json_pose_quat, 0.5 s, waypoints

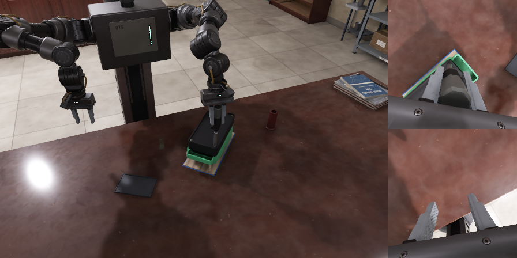R 449 -297 181, 0 0 -100, -34 -94 0, 50. L 731 171 256, 24 -4 -97, -14 -99 1, 29. Base. Camera 1493 -210 922, -72 27 -64, 35 94 0
{"right": {"position": [0.449, -0.297, 0.181], "rotation": [0.001, -0.985, 0.171, 0.001], "gripper": 0.050}, "left": {"position": [0.731, 0.171, 0.256], "rotation": [0.012, 0.990, -0.068, 0.122], "gripper": 0.029}, "base": [0.000, 0.000, 0.000]}

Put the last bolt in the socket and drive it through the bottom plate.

{"right": {"position": [0.448, -0.298, 0.181]}, "left": {"position": [0.731, 0.170, 0.254], "rotation": [0.011, 0.990, -0.074, 0.122], "gripper": 0.000}}
